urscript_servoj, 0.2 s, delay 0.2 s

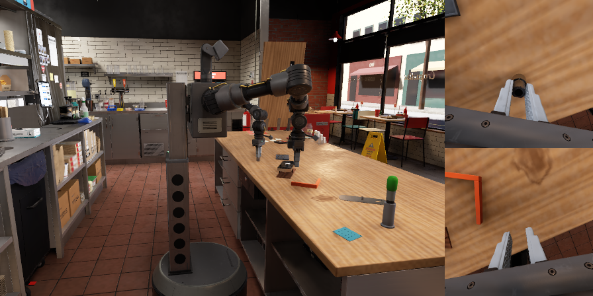R joints 111 41 -127 120 -62 3 0, 450 -298 909, 0 0 -100, -26 -97 0, 25. L joints 92 51 -121 107 -61 -7 -76, 456 373 802, 0 0 -100, -65 -76 0, 21. Torso joints 725. Base. Camera -139 -1660 1272, 16 97 -19, 99 -16 0
servoj([1.9344, 0.7122, -2.2126, 2.1022, -1.0908, 0.0448, 0.0031]) # right
rq_move(198) # right
servoj([1.5982, 0.8825, -2.1067, 1.8688, -1.0714, -0.1289, -1.3282]) # left
rq_move(206) # left
set_torso([0.725])
set_base([0.000, 0.000, 0.0000])

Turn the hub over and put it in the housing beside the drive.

servoj([1.9345, 0.7130, -2.2127, 2.1028, -1.0906, 0.0442, 0.0028]) # right
servoj([1.6421, 0.8937, -2.0933, 1.9064, -1.1142, -0.1077, -1.3008]) # left
rq_move(255) # left
set_base([0.000, 0.000, 0.0001])
